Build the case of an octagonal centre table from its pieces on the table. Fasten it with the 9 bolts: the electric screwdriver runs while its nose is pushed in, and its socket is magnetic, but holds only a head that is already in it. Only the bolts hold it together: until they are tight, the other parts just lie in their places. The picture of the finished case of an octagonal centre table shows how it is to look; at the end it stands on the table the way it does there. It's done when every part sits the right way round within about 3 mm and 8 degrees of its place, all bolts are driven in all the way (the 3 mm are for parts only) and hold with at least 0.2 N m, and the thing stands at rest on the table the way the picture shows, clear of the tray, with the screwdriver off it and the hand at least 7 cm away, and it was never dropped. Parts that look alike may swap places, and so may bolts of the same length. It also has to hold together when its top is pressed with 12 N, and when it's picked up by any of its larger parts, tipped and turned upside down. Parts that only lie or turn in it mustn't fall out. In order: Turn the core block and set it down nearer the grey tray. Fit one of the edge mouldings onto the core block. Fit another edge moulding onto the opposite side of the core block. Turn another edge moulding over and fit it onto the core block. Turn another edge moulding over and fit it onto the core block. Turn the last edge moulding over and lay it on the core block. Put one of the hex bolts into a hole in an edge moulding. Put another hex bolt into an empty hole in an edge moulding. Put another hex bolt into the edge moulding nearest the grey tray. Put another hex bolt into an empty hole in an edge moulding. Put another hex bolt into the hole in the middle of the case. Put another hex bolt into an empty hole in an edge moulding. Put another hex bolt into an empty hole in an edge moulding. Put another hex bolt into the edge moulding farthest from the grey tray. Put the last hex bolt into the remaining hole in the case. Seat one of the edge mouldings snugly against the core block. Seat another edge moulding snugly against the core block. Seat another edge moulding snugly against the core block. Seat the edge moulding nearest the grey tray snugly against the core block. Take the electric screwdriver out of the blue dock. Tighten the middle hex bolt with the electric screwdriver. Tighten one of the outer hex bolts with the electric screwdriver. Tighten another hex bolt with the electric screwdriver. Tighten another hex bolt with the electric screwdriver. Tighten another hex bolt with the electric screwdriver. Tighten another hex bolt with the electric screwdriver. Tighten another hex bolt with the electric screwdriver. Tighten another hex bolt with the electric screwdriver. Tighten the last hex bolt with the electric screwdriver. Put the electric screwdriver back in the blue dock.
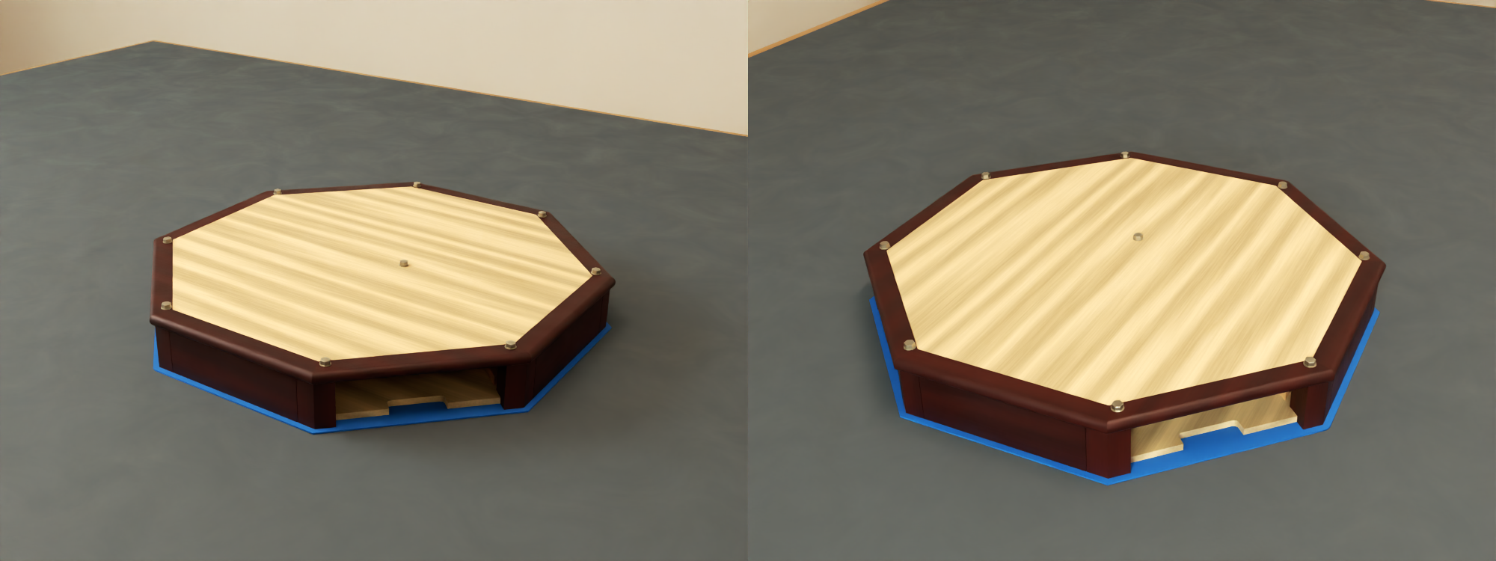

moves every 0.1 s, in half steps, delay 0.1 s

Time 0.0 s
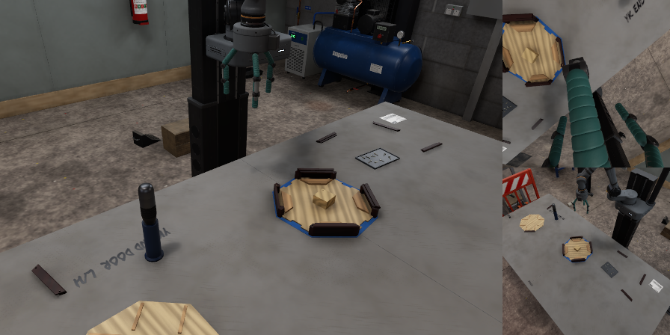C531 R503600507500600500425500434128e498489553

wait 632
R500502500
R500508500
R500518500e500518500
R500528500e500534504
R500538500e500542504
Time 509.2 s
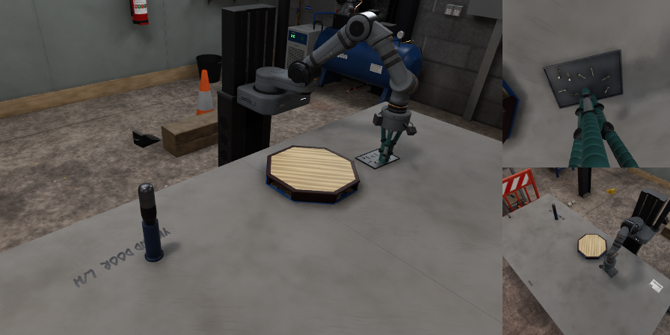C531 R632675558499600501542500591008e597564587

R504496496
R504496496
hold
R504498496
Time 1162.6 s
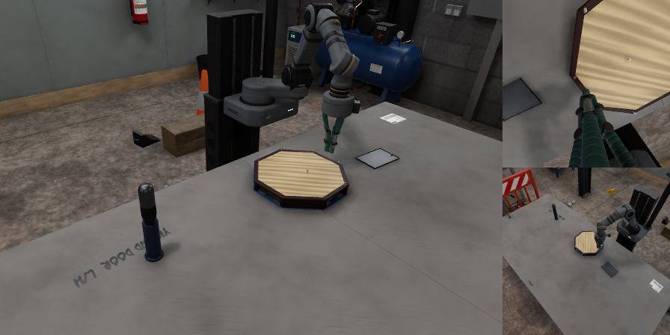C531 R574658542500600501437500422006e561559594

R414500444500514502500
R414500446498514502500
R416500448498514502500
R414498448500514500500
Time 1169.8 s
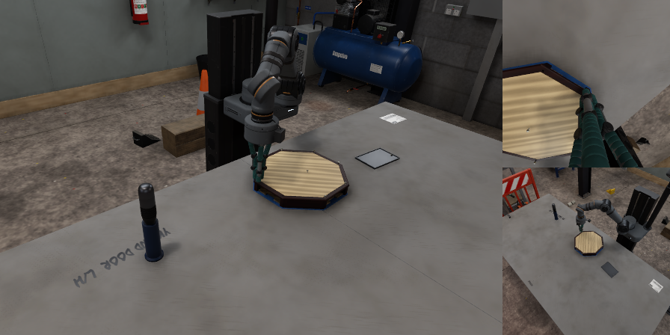C531 R513664503500600501415500447006e528571557

R502502504
R500502502
R500504500
R500504500
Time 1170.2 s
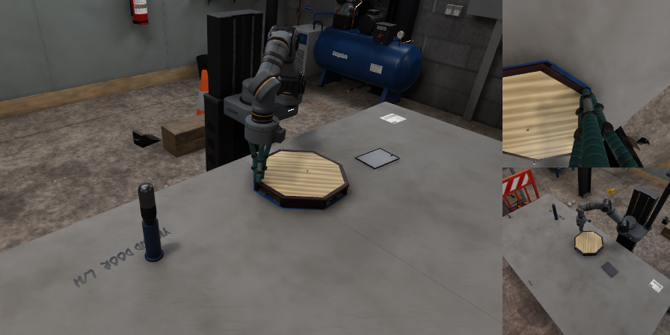C531 R513664504500600501415500447006e529571557

R500504502
R500504502
hold
R502502498
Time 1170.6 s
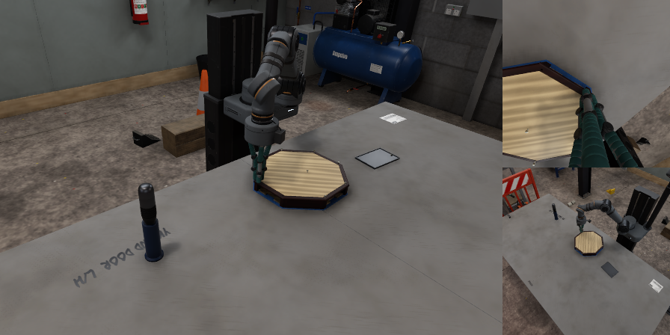C531 R513665504500600501415500447006e528572557

hold
hold
hold
hold
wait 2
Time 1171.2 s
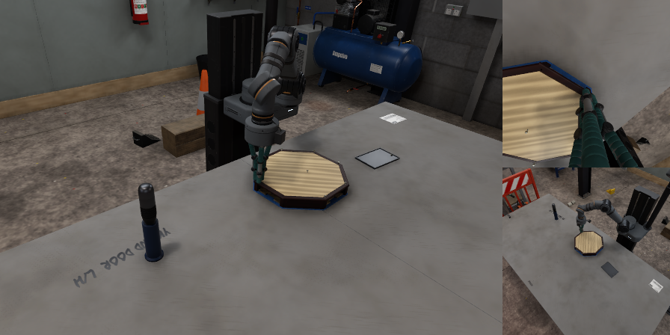C531 R513665504500600501415500447006e529572557

hold
hold
hold
hold
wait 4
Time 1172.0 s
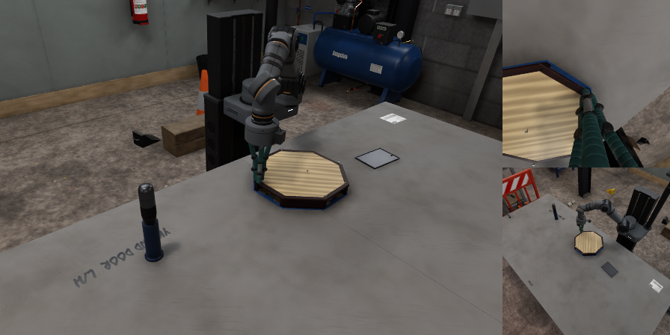C531 R513665504500600501415500447006e529572557

hold
hold
hold
hold
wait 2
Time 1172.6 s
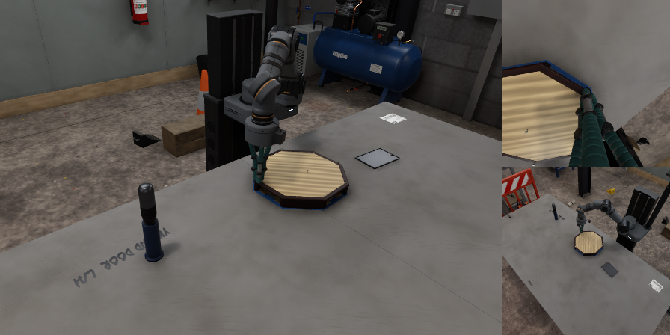C531 R513665504500600501415500447006e529572557

hold
hold
hold
hold
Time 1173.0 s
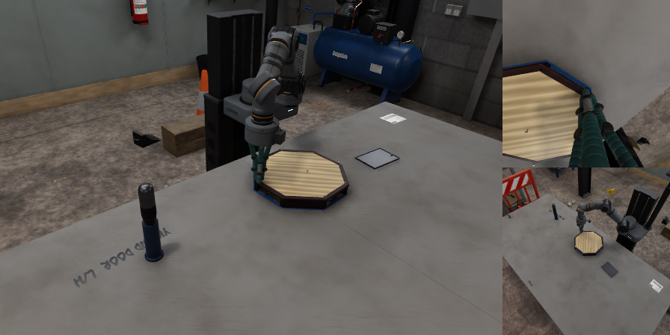C531 R513665504500600501415500447006e529572557

R500500500500500500503
hold
hold
hold
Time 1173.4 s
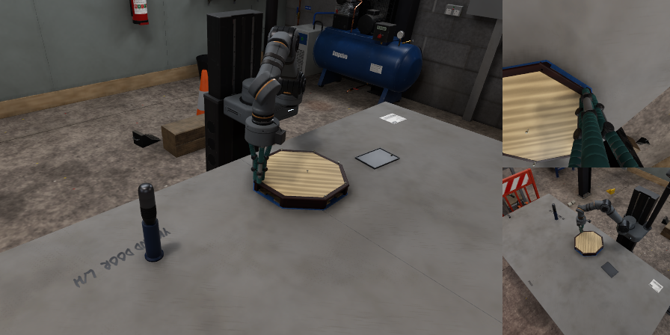C531 R513665504500600501415500447009e529572557

hold
hold
hold
hold
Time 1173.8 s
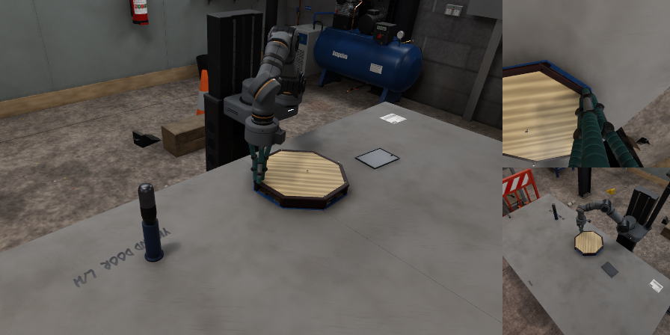C531 R513665504500600501415500447009e529572557

hold
R500500502
hold
R498498504
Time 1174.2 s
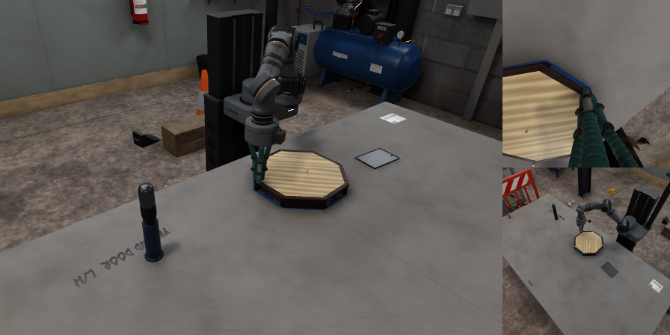C531 R513665504500600501415500447009e529572557

R498498504
R500496504
R500496504
hold
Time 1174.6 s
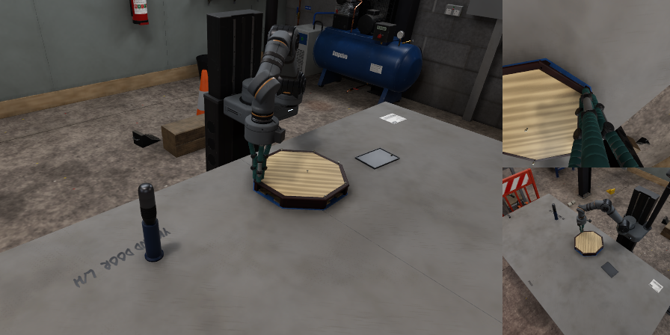C531 R513665505500600501415500447009e529571558

R498498504
hold
R500498502
hold
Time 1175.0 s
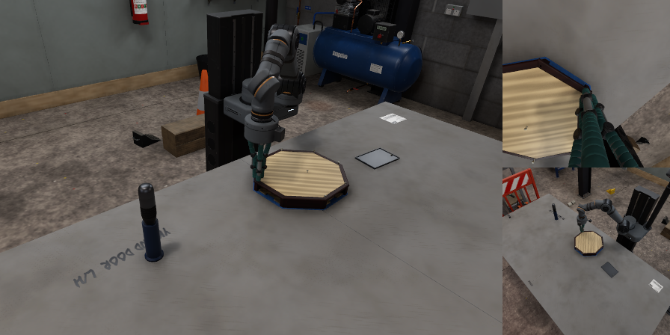C531 R513664506500600501415500447009e529571559

hold
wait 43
R500498500
R500486500
R504472502
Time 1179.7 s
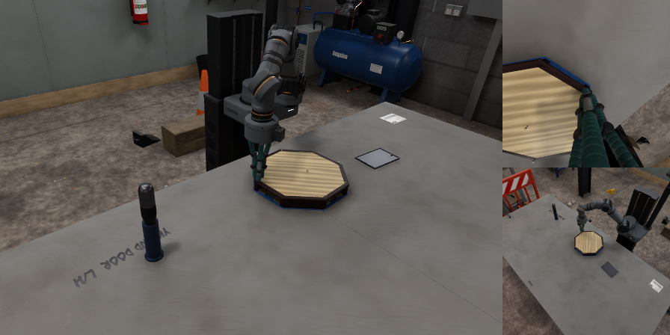C531 R513664506500600501415500447009e529570559

R525470512
R550478524500502500500
R573488537500504500500
R587496544
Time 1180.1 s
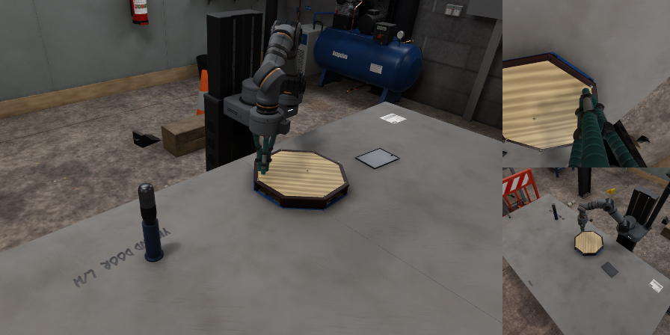C531 R518659508500600500415500448009e532567563

R594502545500504500500
R598502545
R597502543502502500500
R595502543502504500500
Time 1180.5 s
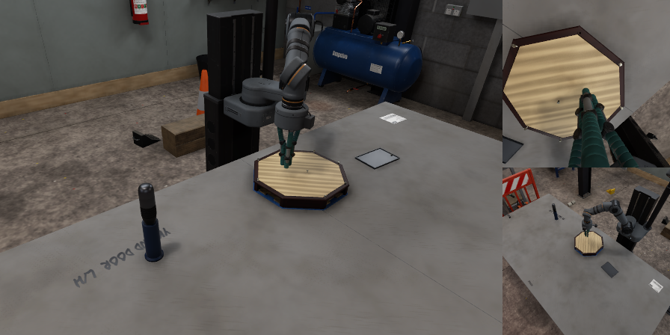C531 R538658518499600500414499450009e544563573

R596502545
R596502545500502498500
R596502545500502498500e545502539
R593500543500504500500
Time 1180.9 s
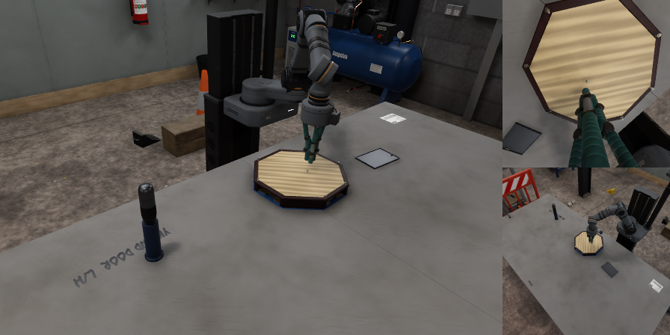C531 R559659528499600500412500452009e554562582

R594500545500504500500
R596502545
R598502545502502500500
R598504545502504500500
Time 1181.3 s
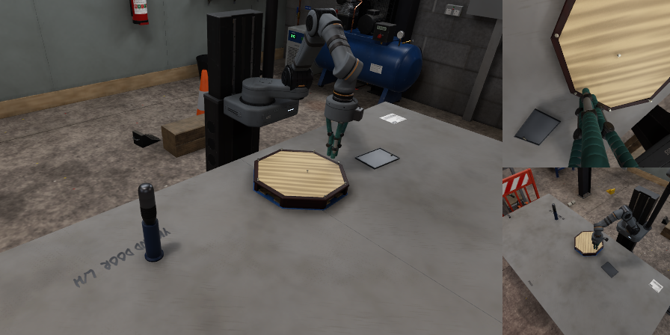C531 R580659537499600500411499454009e564562590

R595504543500504498500
R594502547500504498505
R594502547
R594504545500502498500
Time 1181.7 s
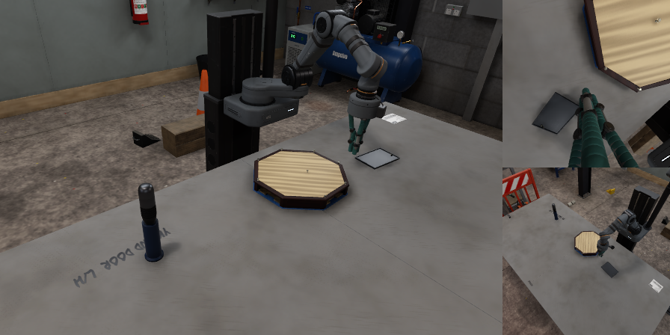C531 R601660547499600500410499457012e574564595

R596504545500502498497
R596500545500504498500
R596500547e552528520
R594504545500502498500
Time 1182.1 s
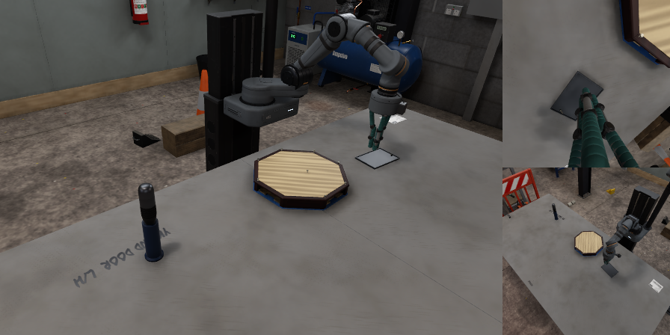C531 R622660557499600500409499459011e584568598

R583510540500502498500
R568518531500502498500
R548528521500502498500
R527536512500502498504
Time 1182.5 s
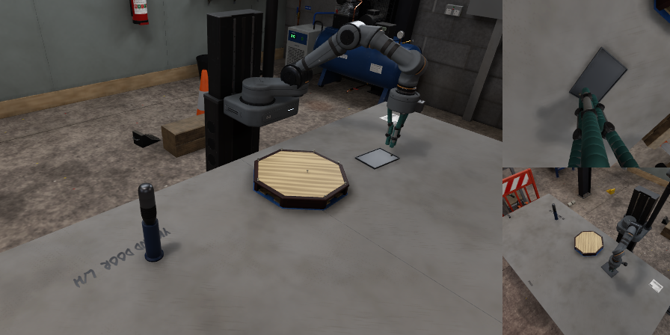C531 R640662566499600500408499460010e595575601

R512538503
R502538500
R500524498500500498496
R500508500
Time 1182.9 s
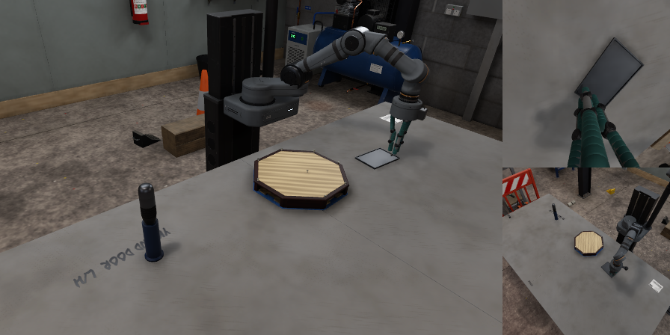C531 R644671568499600500408499461015e599579601

hold
hold
hold
hold
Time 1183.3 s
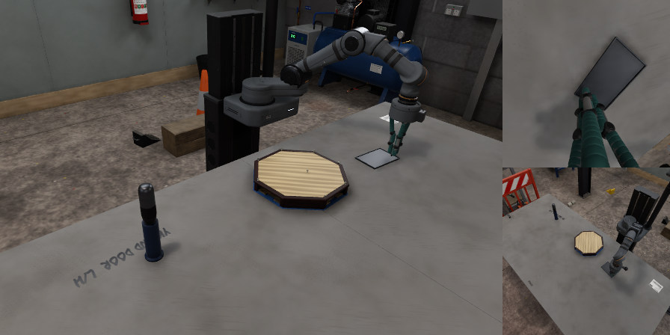C531 R644672568500600500408500461011e599579601

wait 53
R503502510500494500500
R504506526500490500500
R506508532500488500500
R504510526500490500500
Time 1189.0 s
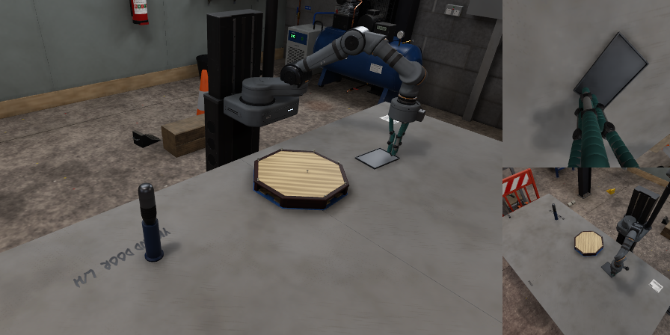C531 R644672571500600500410500457011e599579603

R501512514
R500512506
hold
R500506500
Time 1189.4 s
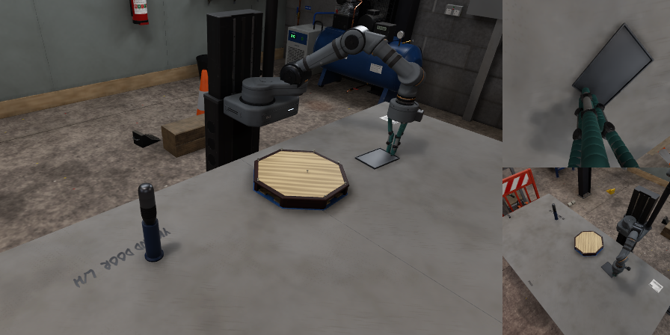C531 R644674574500600500411500454011e599579605

hold
hold
R498506500
R494506498
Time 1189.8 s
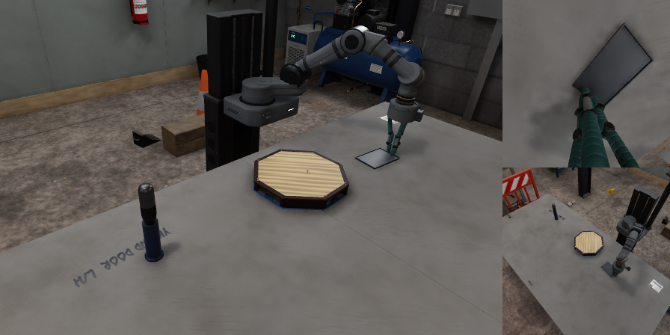C531 R644674574500600500411500454011e599579605

R490506497
R486506497
R486506497
R486506497
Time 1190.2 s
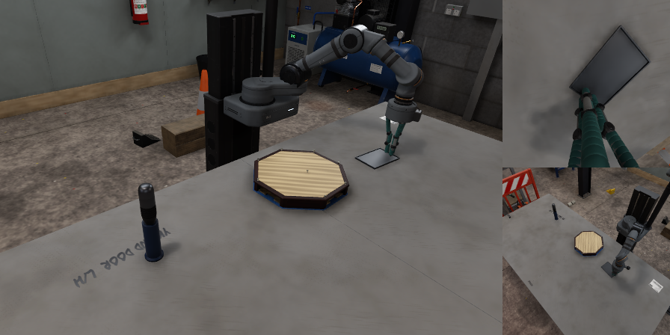C531 R642674573500600500411500454011e598578605

R486506497
R486504497
R488502497
R494500496
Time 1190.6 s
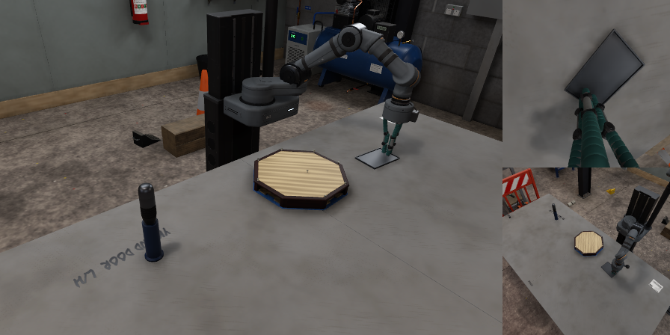C531 R640674573500600500411500454011e596577605

R498494494
R499486486
R498486476
R500492468
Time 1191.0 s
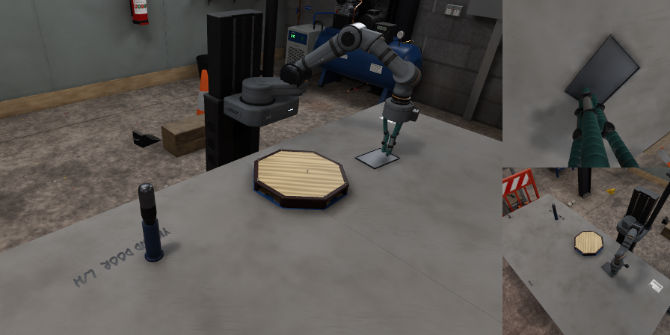C531 R639672571500600500411500454011e596576604

R500498476
R501500488
R500500500
hold
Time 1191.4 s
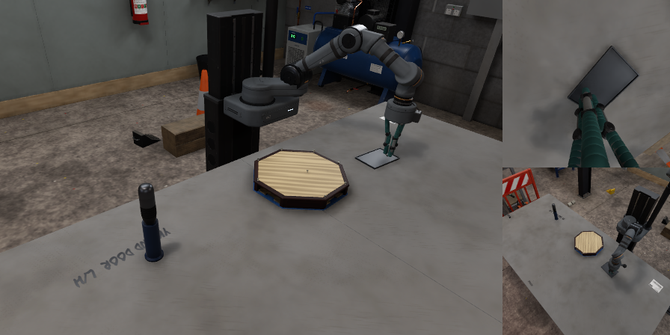C531 R639672566500600500411500454011e596577601

hold
hold
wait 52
R500504506500484500500
R503510516500460500500
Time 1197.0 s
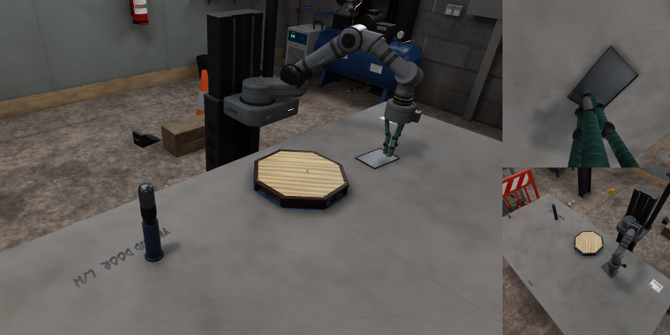C531 R639672567500600500412500453011e596577601

R503516518500456500500
R501516514500470500500
R501514508500486500500
R500510502500494500489
